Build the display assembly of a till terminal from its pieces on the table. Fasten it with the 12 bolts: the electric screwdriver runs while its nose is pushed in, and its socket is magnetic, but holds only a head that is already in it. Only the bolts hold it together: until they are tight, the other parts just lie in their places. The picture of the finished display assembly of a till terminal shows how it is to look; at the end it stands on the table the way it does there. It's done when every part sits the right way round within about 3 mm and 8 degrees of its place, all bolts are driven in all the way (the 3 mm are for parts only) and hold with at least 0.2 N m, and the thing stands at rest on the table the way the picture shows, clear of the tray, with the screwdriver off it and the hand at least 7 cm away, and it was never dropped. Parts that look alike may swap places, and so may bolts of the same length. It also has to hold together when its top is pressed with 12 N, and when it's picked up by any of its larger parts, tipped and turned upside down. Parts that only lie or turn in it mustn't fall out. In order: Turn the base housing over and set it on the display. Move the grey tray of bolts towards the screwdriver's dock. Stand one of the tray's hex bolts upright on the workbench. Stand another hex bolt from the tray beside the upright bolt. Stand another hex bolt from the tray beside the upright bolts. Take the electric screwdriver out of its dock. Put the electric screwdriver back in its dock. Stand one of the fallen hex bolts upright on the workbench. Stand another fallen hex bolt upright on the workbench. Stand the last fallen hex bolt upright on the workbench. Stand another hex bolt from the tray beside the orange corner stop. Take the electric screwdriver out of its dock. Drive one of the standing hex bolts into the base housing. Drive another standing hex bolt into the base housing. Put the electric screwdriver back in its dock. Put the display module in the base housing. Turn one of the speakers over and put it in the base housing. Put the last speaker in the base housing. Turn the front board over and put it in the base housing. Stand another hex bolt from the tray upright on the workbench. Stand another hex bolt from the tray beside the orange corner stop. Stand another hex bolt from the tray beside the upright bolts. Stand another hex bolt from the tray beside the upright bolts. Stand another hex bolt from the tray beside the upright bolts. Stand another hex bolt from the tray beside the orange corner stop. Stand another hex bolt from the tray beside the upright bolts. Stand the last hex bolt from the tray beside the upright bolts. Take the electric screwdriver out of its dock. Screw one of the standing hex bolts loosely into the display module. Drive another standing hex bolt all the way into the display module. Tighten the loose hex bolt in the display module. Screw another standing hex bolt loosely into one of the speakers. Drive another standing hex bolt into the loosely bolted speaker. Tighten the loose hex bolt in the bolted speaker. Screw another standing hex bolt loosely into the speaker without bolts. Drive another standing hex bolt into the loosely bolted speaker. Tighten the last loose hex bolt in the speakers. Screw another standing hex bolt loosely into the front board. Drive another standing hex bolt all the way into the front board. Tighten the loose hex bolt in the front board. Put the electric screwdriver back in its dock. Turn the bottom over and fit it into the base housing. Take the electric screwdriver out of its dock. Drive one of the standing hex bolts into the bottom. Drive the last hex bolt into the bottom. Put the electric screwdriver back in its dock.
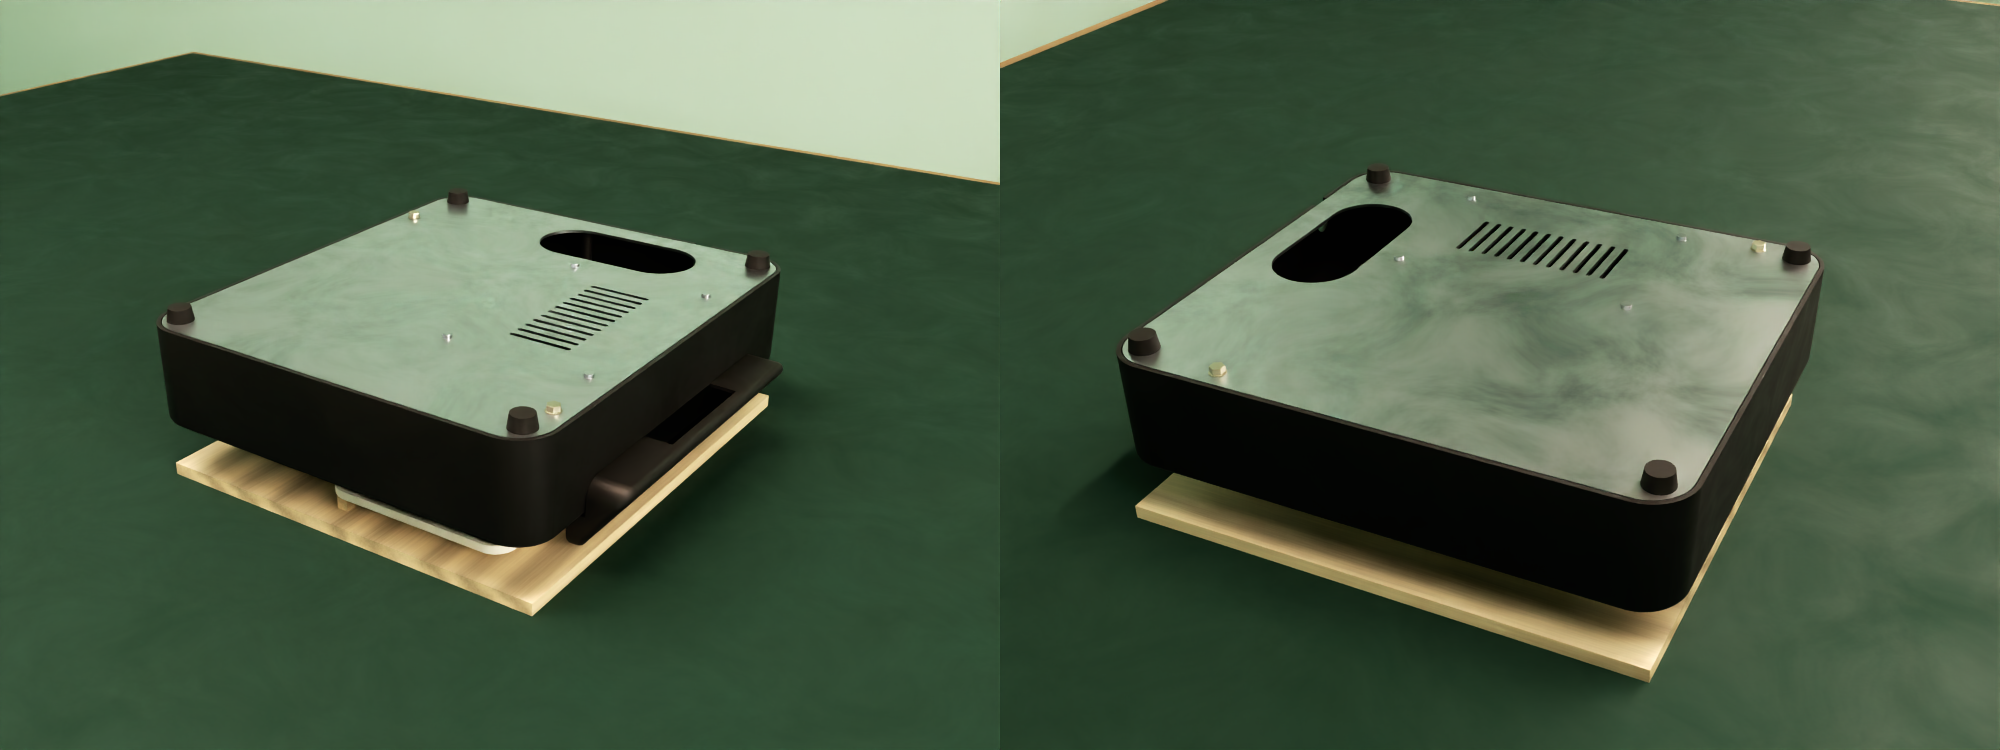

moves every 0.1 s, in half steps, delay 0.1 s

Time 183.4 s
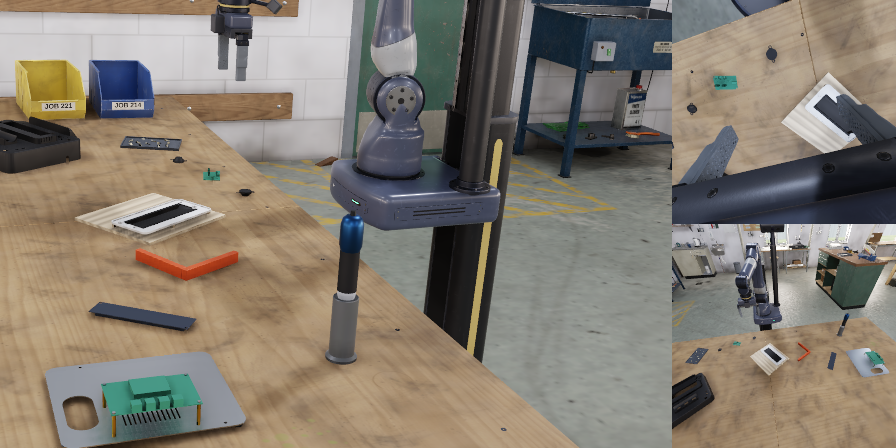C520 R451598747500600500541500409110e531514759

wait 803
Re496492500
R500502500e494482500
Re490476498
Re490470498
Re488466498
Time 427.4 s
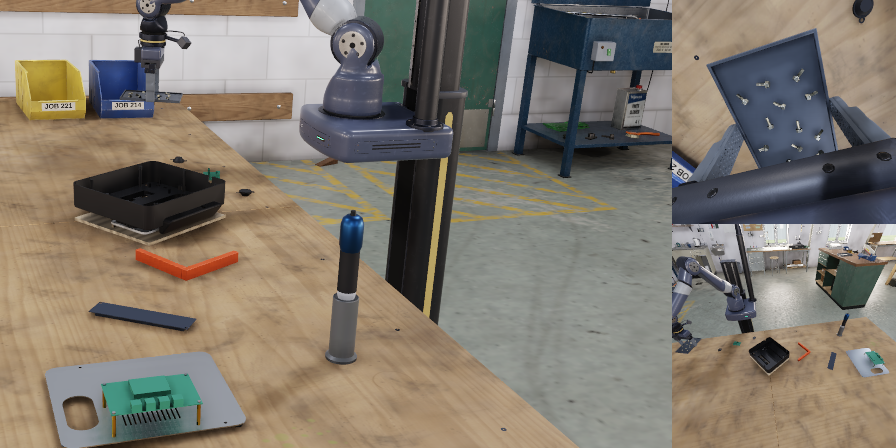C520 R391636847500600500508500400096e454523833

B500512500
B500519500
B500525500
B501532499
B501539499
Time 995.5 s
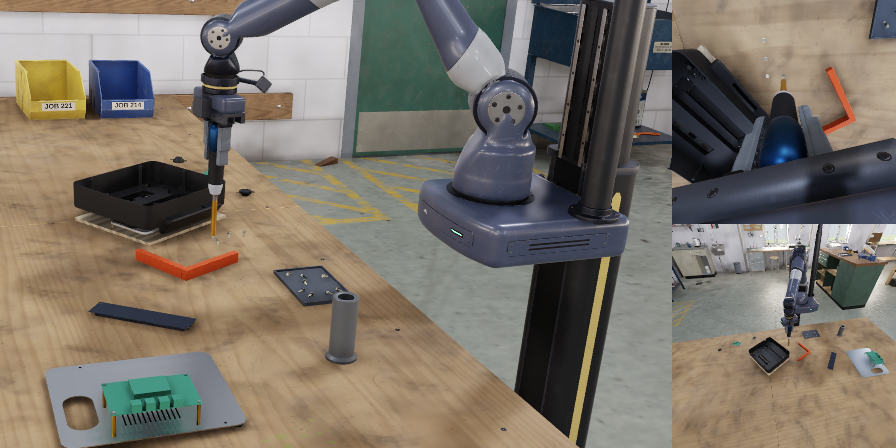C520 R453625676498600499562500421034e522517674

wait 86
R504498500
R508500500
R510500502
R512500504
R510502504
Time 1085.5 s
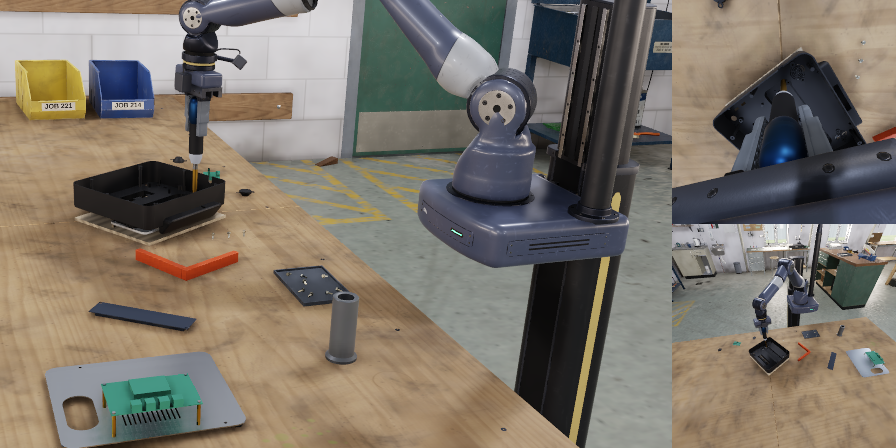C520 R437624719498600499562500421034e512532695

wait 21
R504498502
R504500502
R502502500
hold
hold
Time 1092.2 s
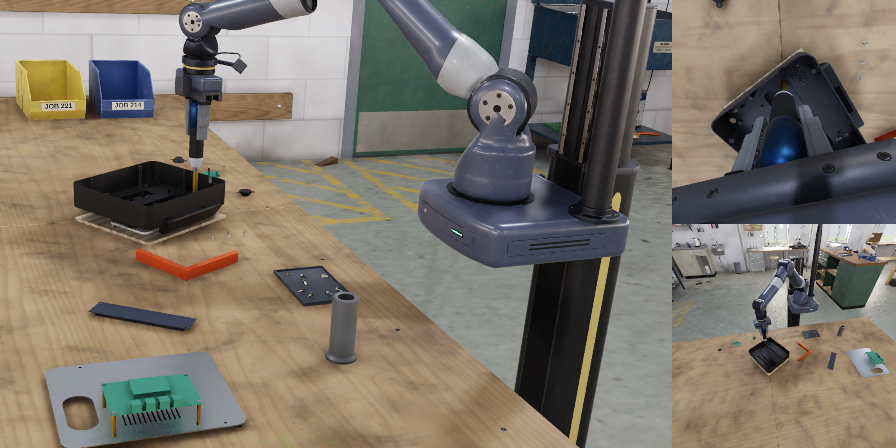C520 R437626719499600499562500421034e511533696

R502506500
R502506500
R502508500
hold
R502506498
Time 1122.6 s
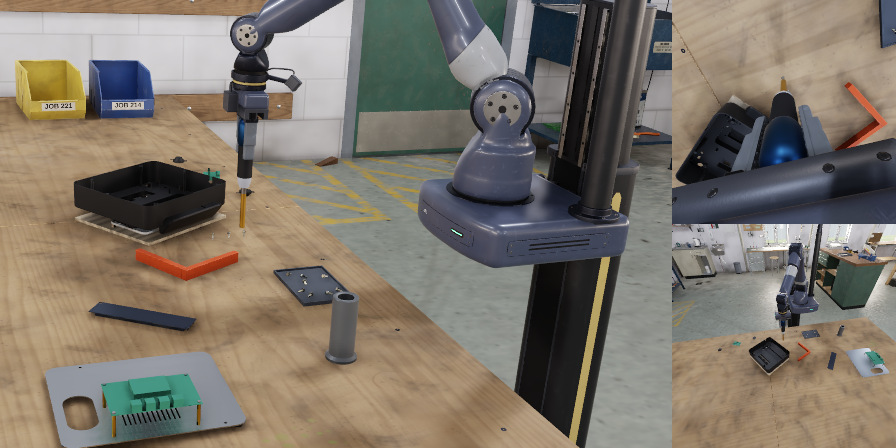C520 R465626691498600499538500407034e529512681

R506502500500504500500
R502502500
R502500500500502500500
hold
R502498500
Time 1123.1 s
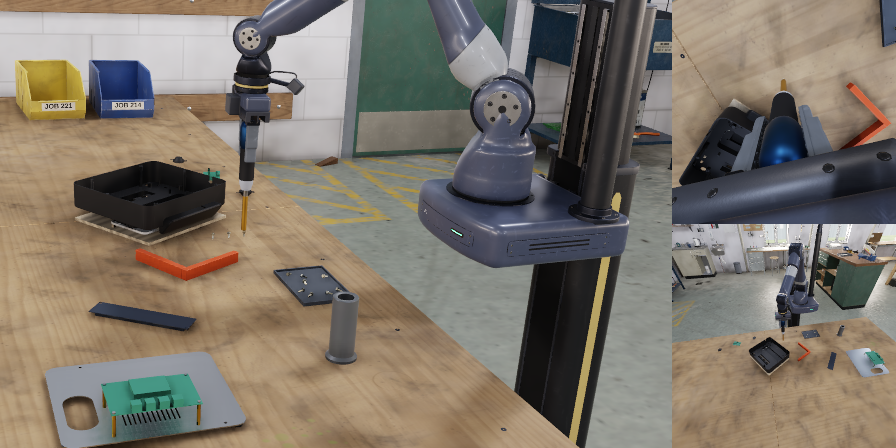C520 R466627691498600499535500406034e529512681

hold
hold
hold
hold
hold
hold
hold
hold
hold
hold
hold
hold
hold
hold
hold
hold
hold
hold
hold
hold
hold
hold
hold
hold
R502498502
hold
hold
hold
hold
hold
hold
hold
hold
hold
hold
hold
hold
hold
hold
hold
hold
hold
hold
hold
hold
hold
hold
hold
hold
hold
hold
R502496500
hold
R502496500
R502496500
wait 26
R500496498
hold
hold
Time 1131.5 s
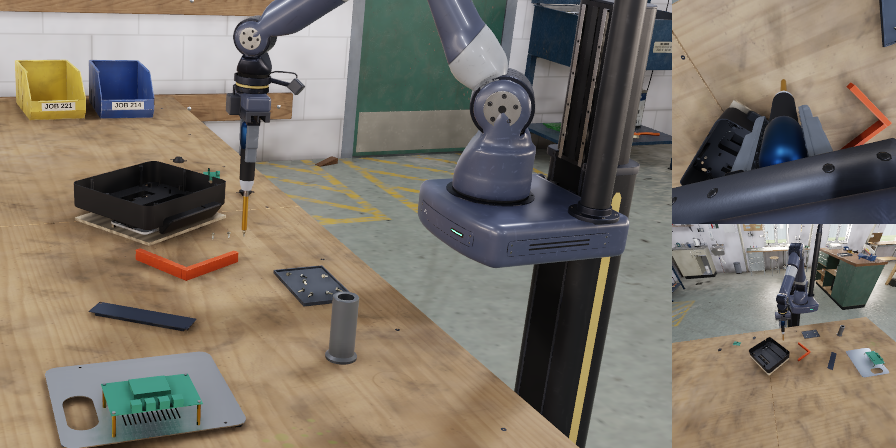C520 R466627691498600499535500406034e529512681

R502498500
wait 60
R502498500
R502500500
R502502502
R502502502
hold
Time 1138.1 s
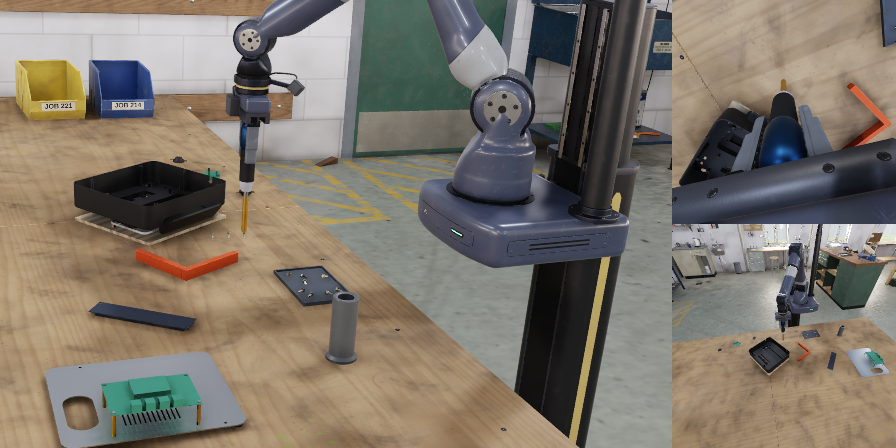C520 R466628691498600499535500406034e529512681

hold
hold
hold
hold
hold
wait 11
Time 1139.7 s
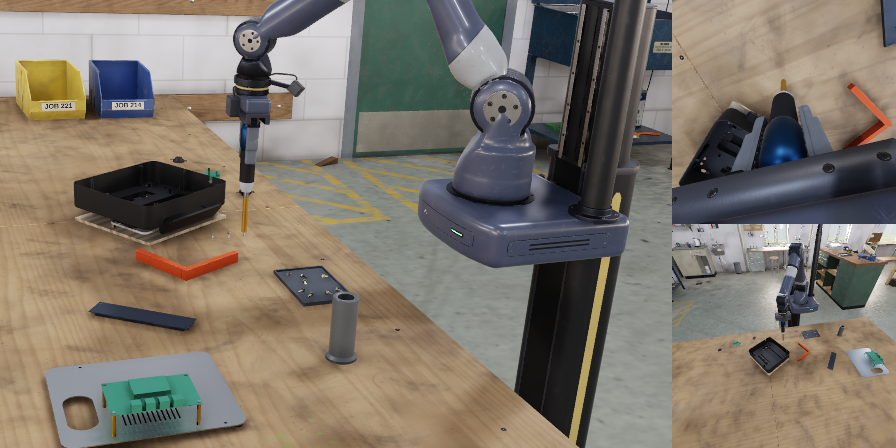C520 R466628691498600499535500406034e529512681

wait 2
R500498500
hold
R500498500
hold
R502490498
R502480498
R502458498
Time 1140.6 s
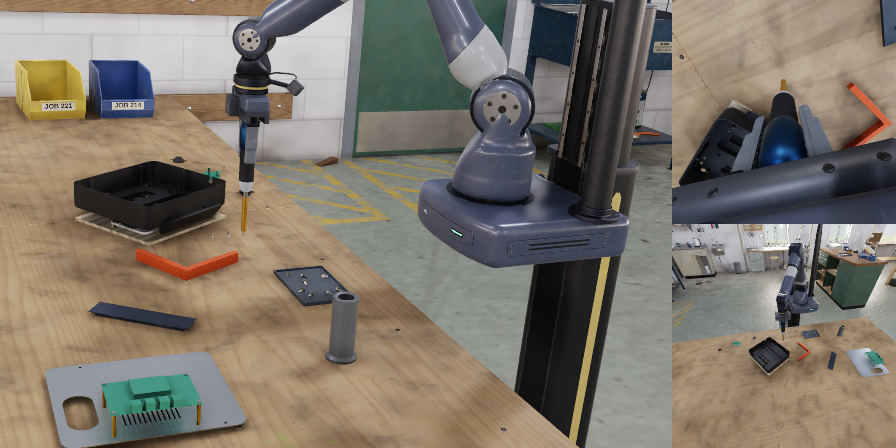C520 R466627691498600499535500406034e529512681

R502438498
R504430500
R502436500
R502462500
R502486500
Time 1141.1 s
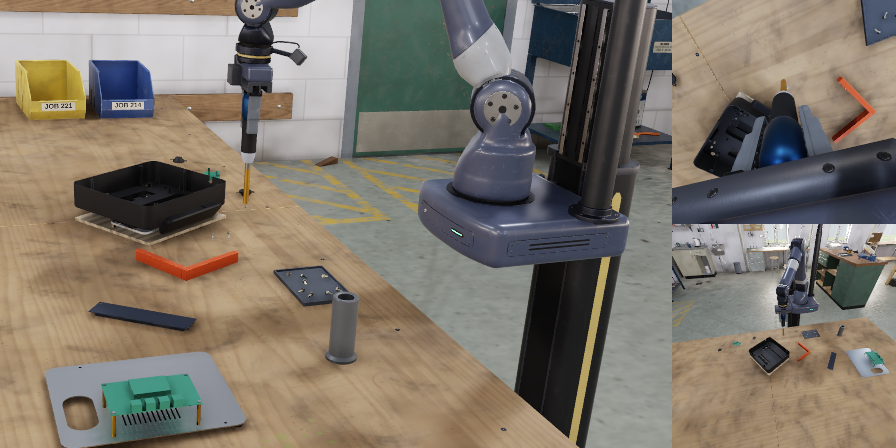C520 R466612690498600499535500406034e537507680

hold
hold
hold
hold
hold
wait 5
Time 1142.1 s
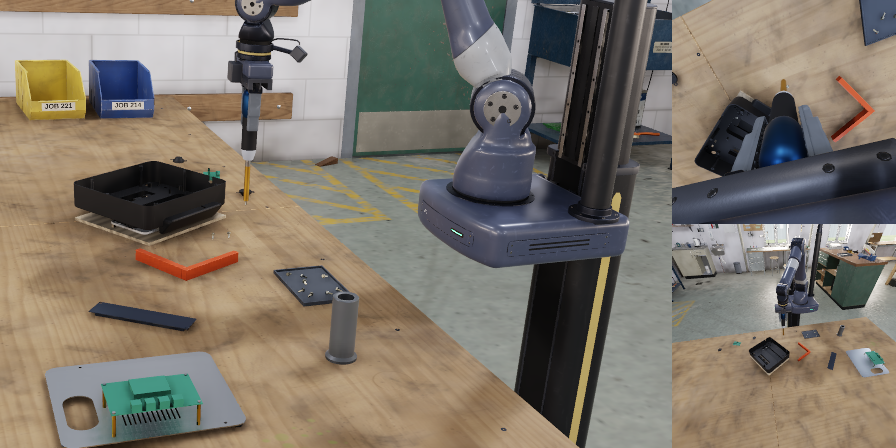C520 R466612690498600499535500406034e537507680

hold
hold
hold
hold
hold
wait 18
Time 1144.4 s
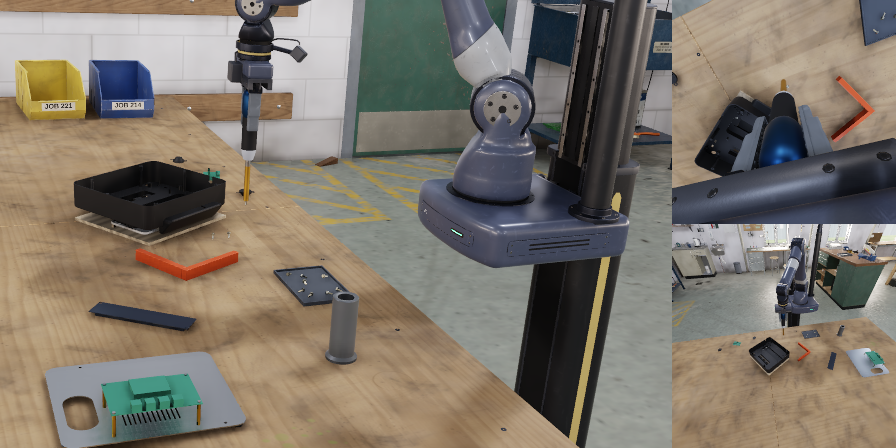C520 R466612690498600499535500406034e537507680

hold
hold
hold
hold
hold
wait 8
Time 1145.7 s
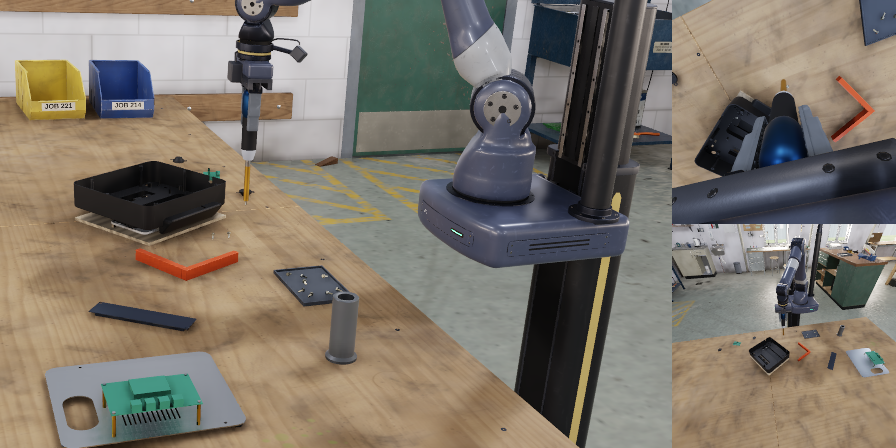C520 R466612690498600499535500406034e537507680

hold
hold
hold
hold
hold
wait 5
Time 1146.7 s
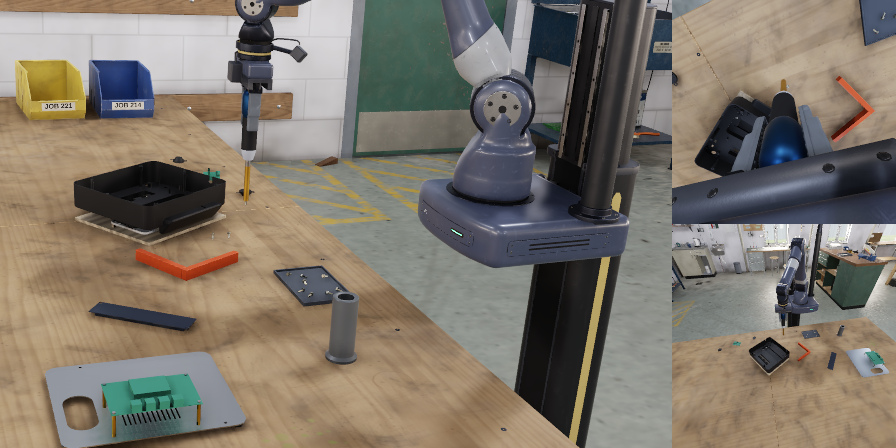C520 R466612690498600499535500406034e537507680

hold
hold
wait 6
R500490500
R500476500
R500460498
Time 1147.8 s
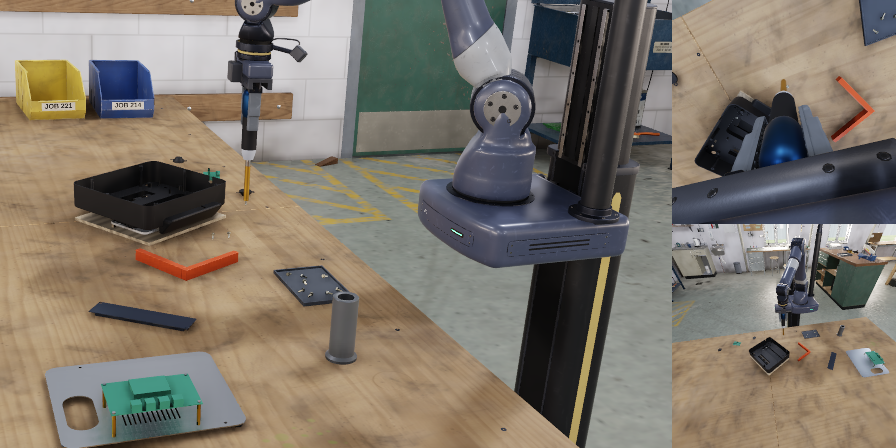C520 R466611690498600499535500406034e538507680

R502442498
R502438498
R500450500
R500468502
R500484502
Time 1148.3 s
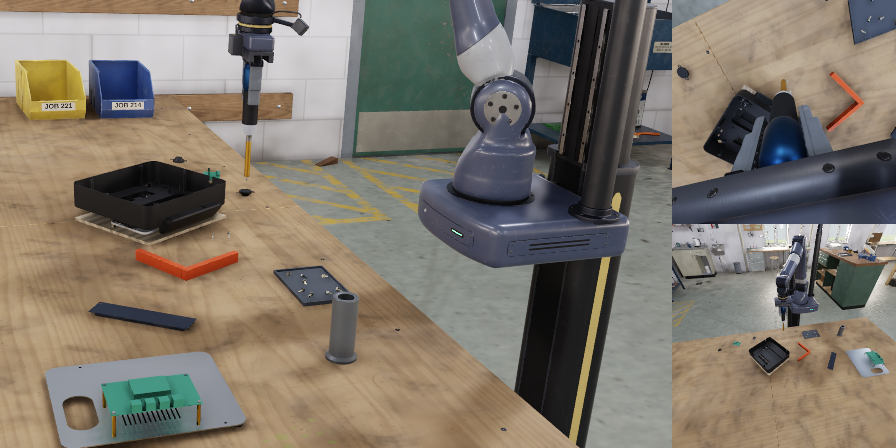C520 R466598690498600499535500406034e543504679

hold
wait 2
R502498500
hold
hold
B500499500
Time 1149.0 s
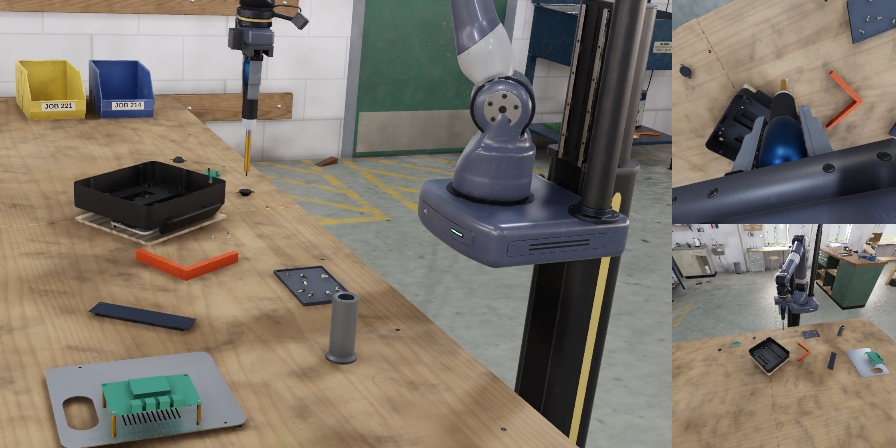C520 R466596690498600499535500406034e543504678

B500493500
B500482500
B499470500
B499459499
B498450499
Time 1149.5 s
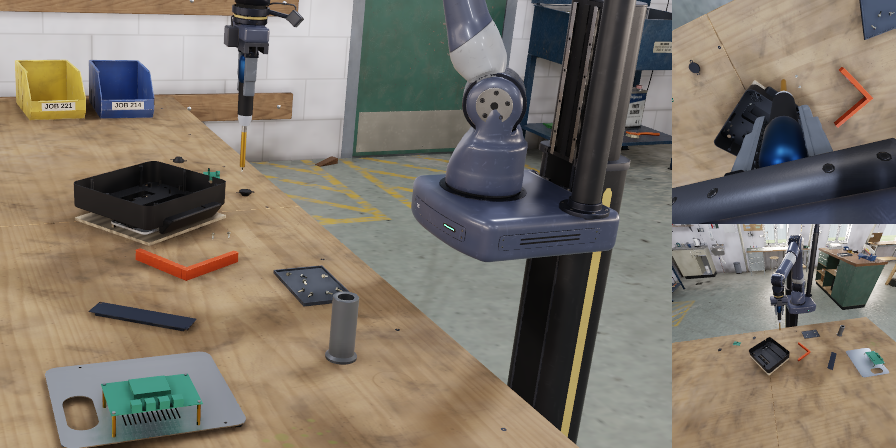C520 R463596699498600500535500406034e541504685

B498443499
B498439499
B499437499
B499436499
B499439499
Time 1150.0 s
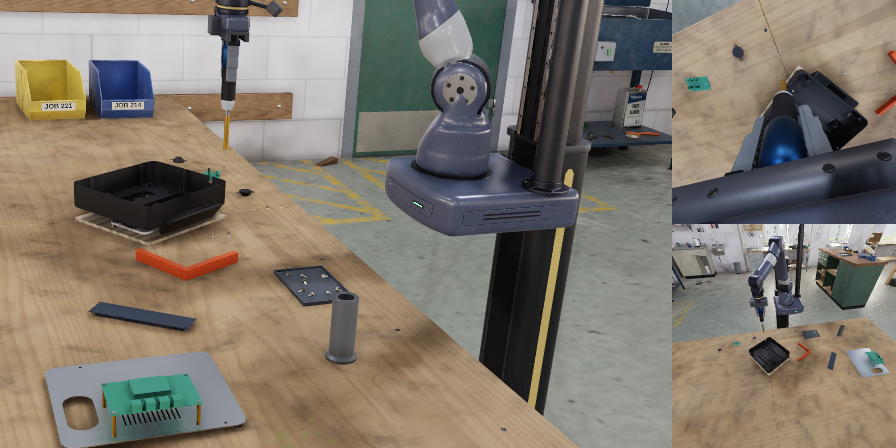C520 R452596726498600499534500406034e529504715

B498443499
B498449500
B499459500
B500470499
B500481499
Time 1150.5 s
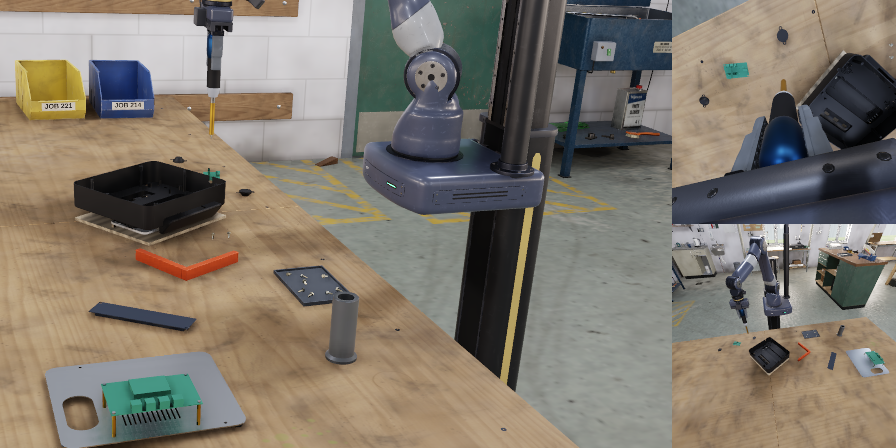C520 R440597756498600499534500406034e518504742

B499492500
hold
hold
hold
hold
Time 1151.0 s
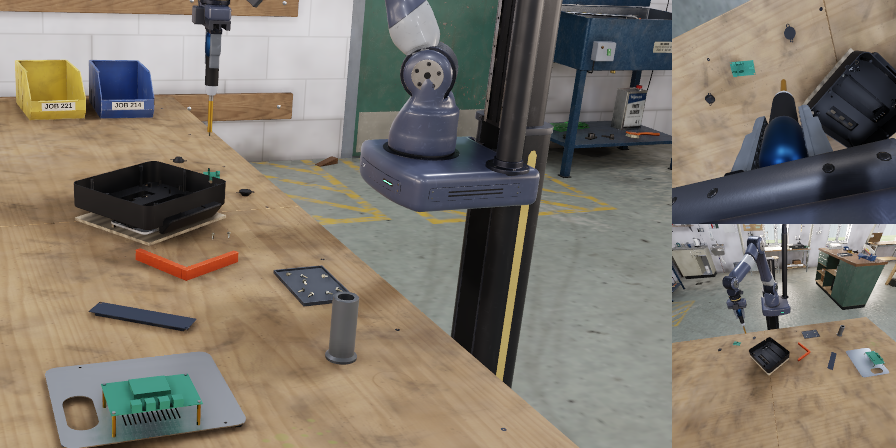C520 R439596759498600499534500406034e516504747

hold
hold
hold
hold
hold
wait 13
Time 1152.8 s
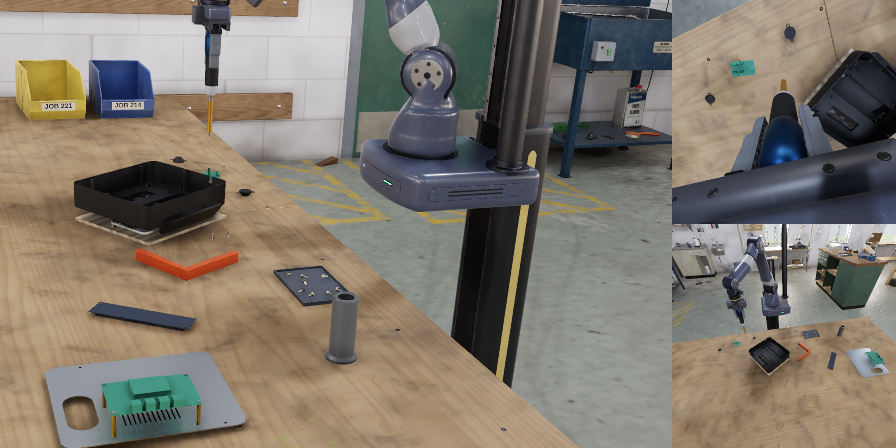C520 R439596759498600499534500406034e516504747

hold
hold
hold
hold
hold
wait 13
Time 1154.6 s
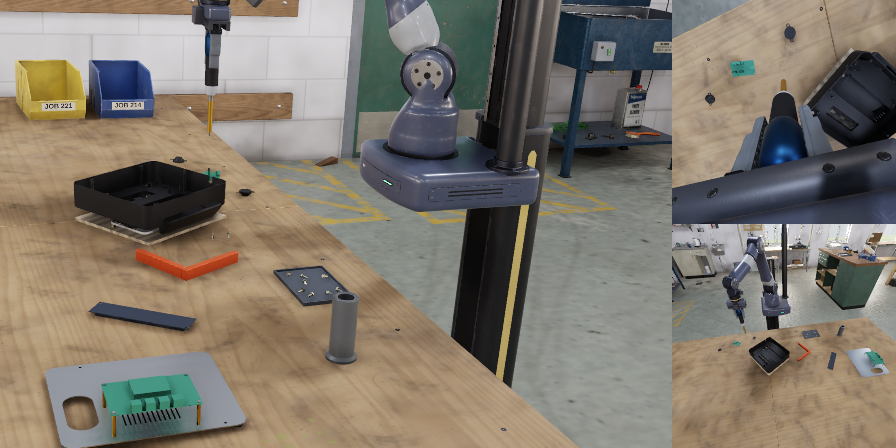C520 R439596759498600499534500406034e516504747

hold
hold
hold
hold
hold
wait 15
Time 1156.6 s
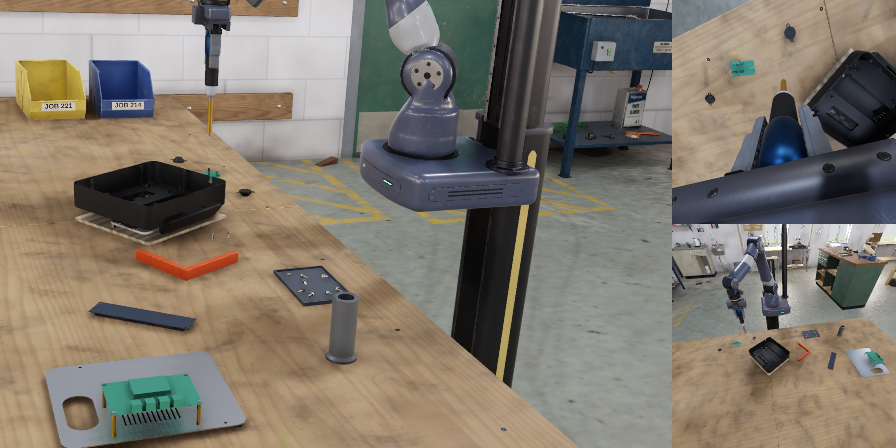C520 R439596759498600499534500406034e516504747

hold
hold
hold
hold
hold
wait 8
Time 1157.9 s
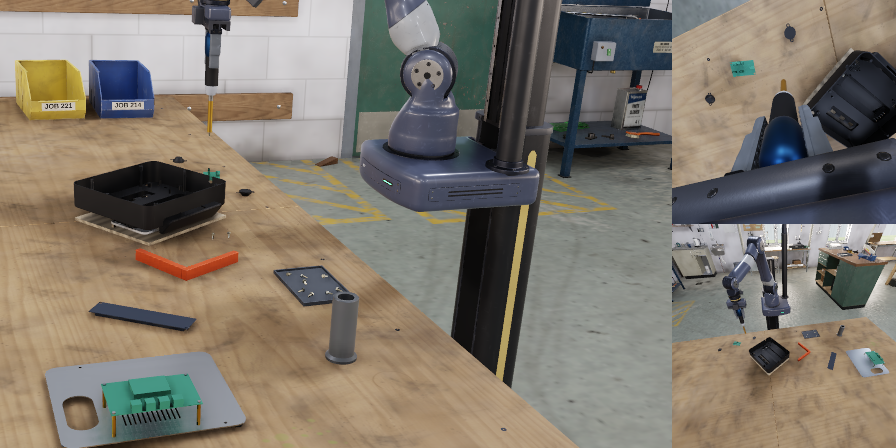C520 R439596759498600499534500406034e516504747

hold
hold
hold
hold
hold
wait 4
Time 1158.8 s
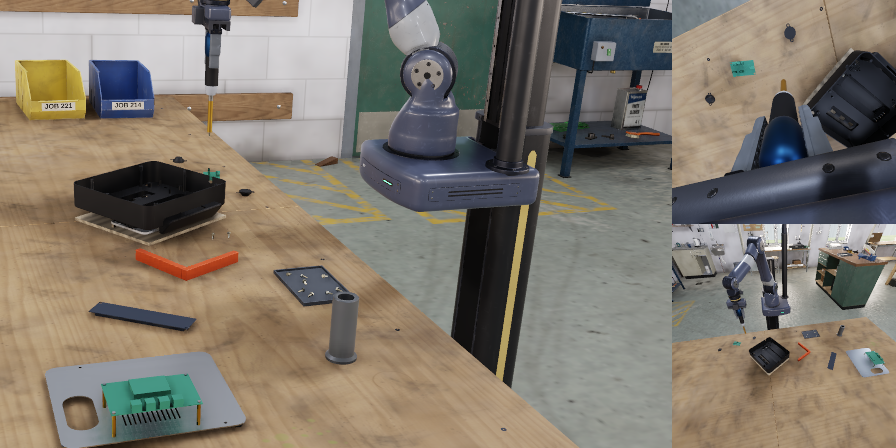C520 R439596759498600499534500406034e516504747

hold
hold
hold
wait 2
R500496496
R496496486
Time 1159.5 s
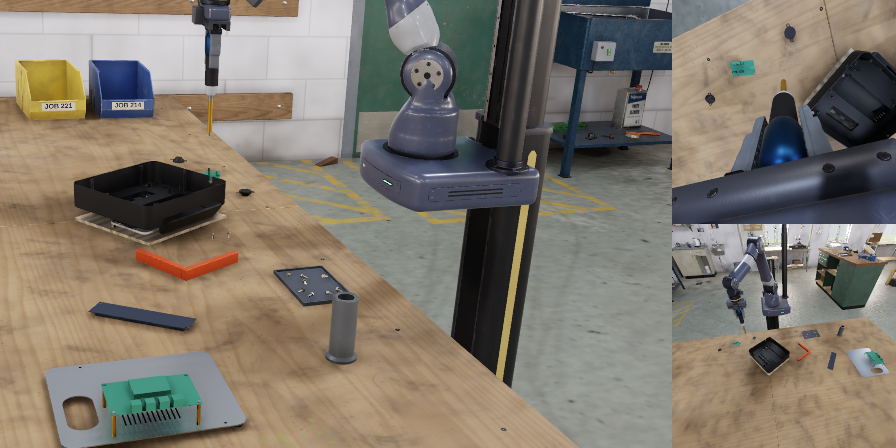C520 R439596759498600499534500406034e516504747

R487498468
R475504447
R468508427
R462506413
R460504409
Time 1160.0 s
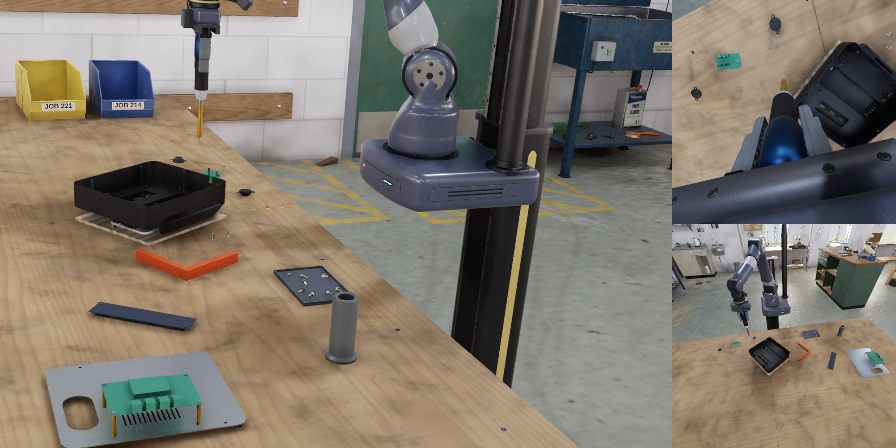C520 R434598748498600500534500406034e512506743

R460506407
R460508407
R460510407
R460510409
R458510409
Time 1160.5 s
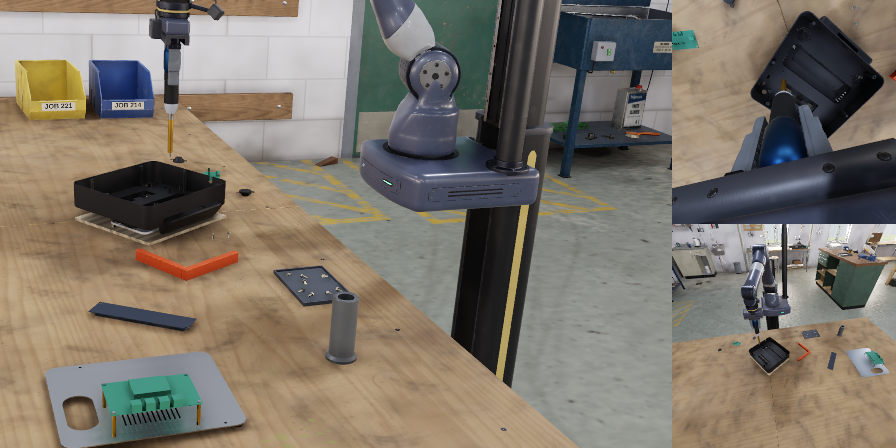C520 R422600722499600500534500406034e502512733

R458508409
R458506407
R462506411
R468508423
R475508439
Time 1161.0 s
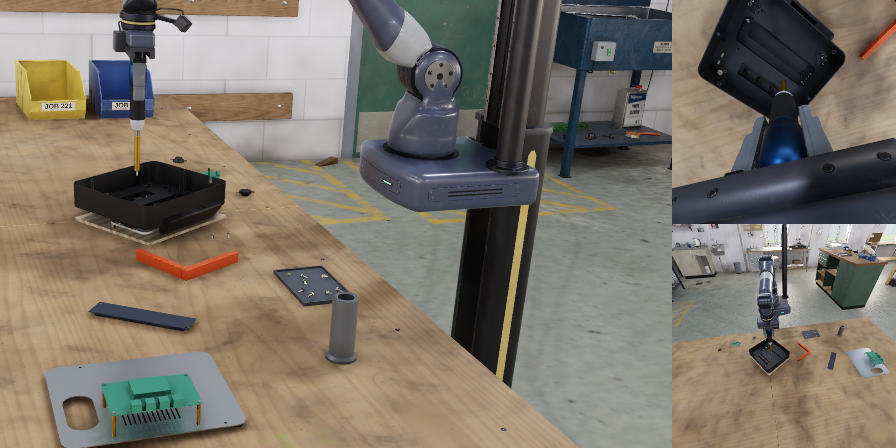C520 R410603696499600500534500406034e490525721

R483508460
R490504480
R496500494
hold
R502496502
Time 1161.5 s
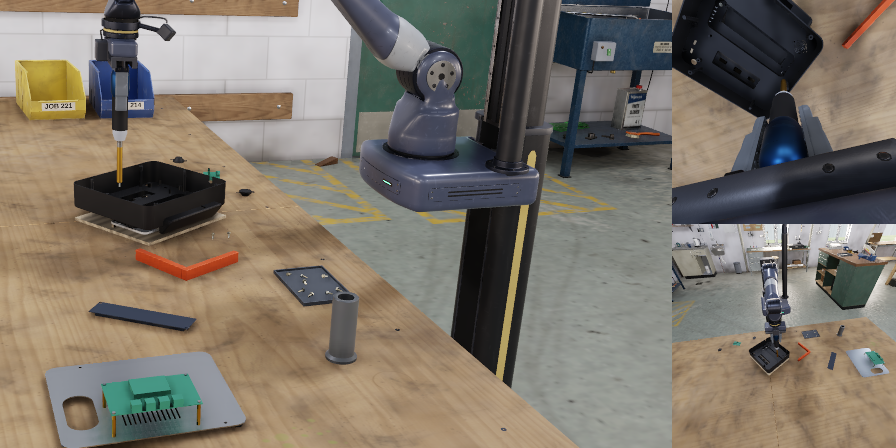C520 R406606686498600499534500406034e485533715

hold
hold
hold
hold
hold
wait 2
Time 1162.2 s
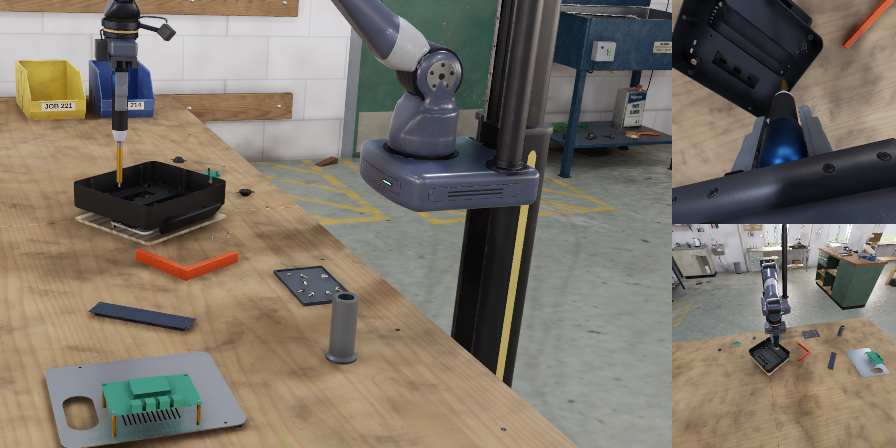C520 R406606686498600499534500406034e485533715

hold
hold
hold
hold
hold
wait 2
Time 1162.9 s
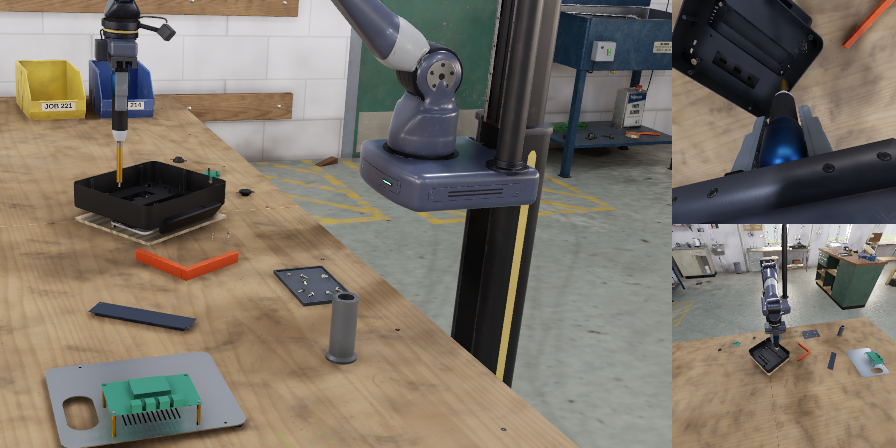C520 R406606686498600499534500406034e485533715

hold
hold
hold
hold
hold
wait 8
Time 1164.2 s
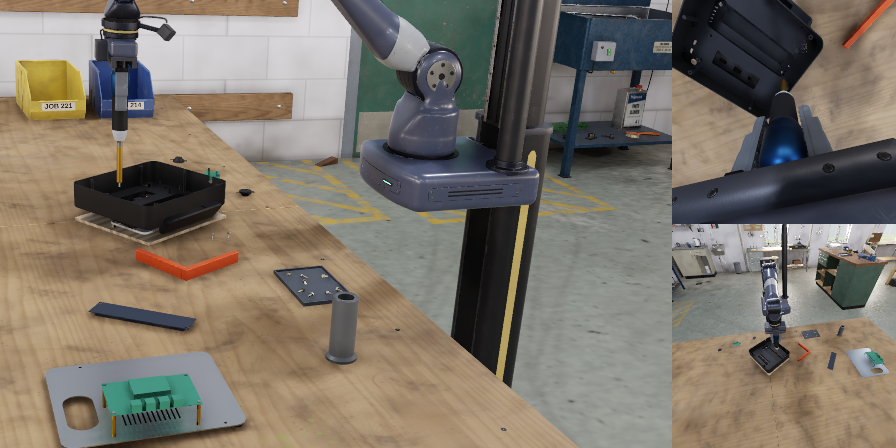C520 R406606686498600499534500406034e485533715

hold
hold
hold
hold
hold
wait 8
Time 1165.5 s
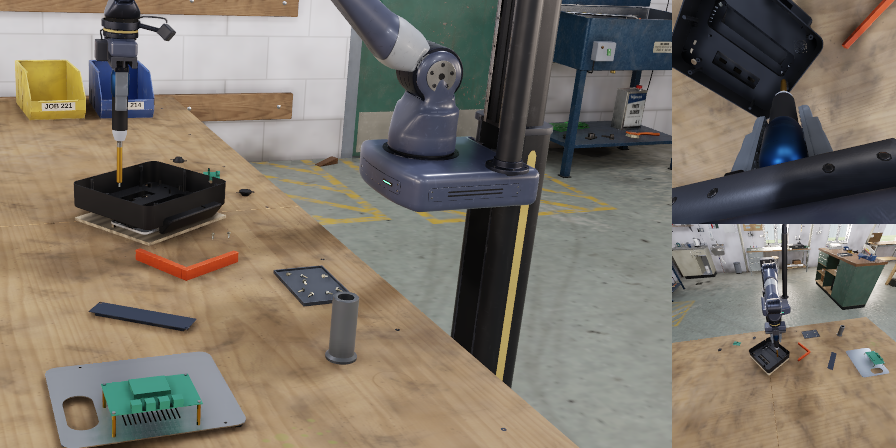C520 R406606686498600499534500406034e485533715

hold
hold
hold
hold
hold
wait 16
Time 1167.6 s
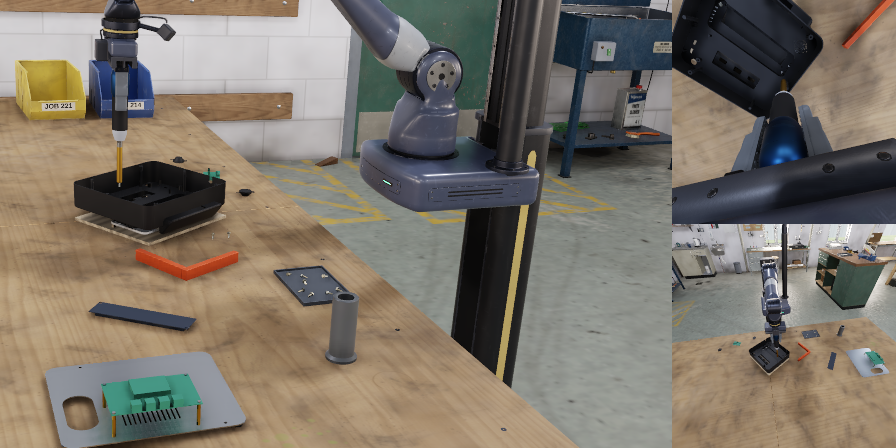C520 R406606686498600499534500406034e485533715

hold
hold
hold
hold
hold
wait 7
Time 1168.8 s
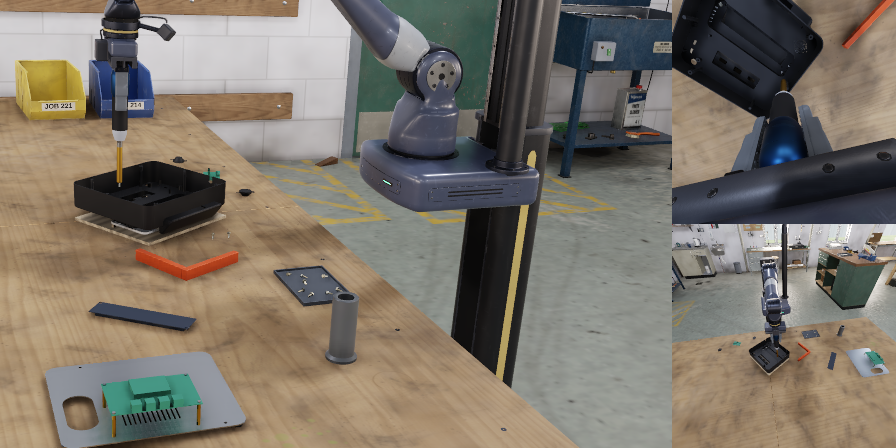C520 R406606686498600499534500406034e485533715

hold
hold
hold
hold
hold
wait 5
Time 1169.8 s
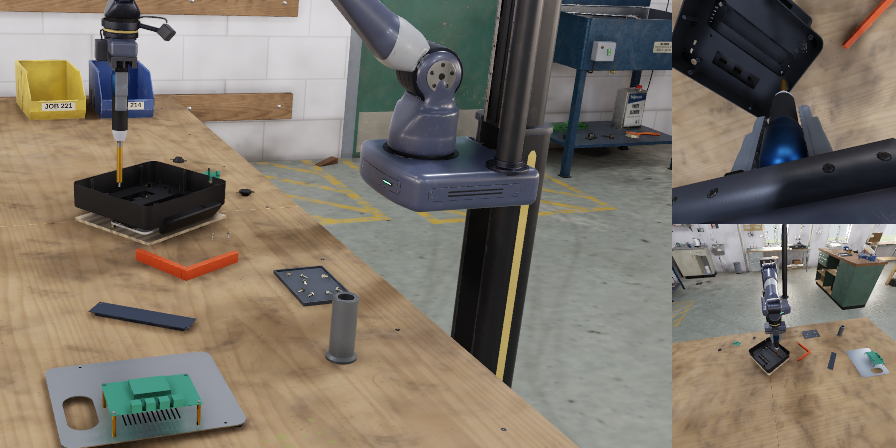C520 R406606686498600499534500406034e485533715

hold
hold
hold
hold
hold
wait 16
